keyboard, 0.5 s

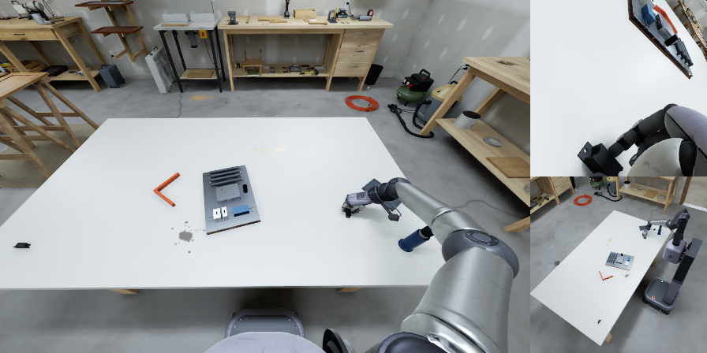R 341 656 372, 0 100 0, -97 0 26, 10, tips 13 24 104, 13 56 105, 6 37 59, -8 34 53. Base. Head 0 50. Camera 1432, 0 76 65, 100 0 0

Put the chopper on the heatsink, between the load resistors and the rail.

> thumb 0 5 0 index 0 -5 0 middle -1 0 2
